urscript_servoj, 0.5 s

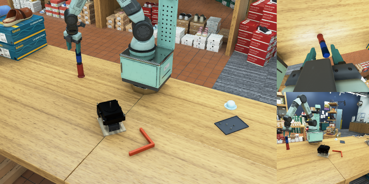R joints 57 25 -7 122 -18 28 -52, 150 -420 225, -13 -18 -98, 10 -98 16, 52. Camera 1320 669 973, -72 -40 -57, -48 88 0
servoj([0.9964, 0.4392, -0.1191, 2.1379, -0.3224, 0.4905, -0.9107])
rq_move(113)

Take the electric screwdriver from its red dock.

servoj([1.3789, 0.4986, 0.0627, 2.0547, -0.0613, 0.5881, -1.2792])
